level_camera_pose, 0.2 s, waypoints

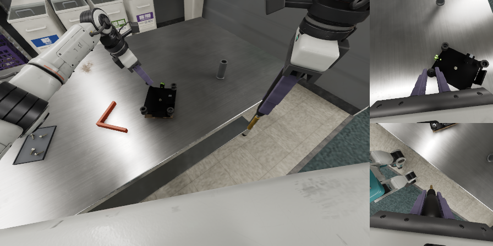R 211 262 238, 0 100 0, 48 0 88, 34. L -166 401 506, 32 92 22, 55 0 -83, 26. Camera 481, 0 83 56, 100 0 0
R553566310500600500548500588034 L459600377532592522555500417026

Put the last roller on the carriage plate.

R553565310500600500548500588024 L459601377532592522555500417000
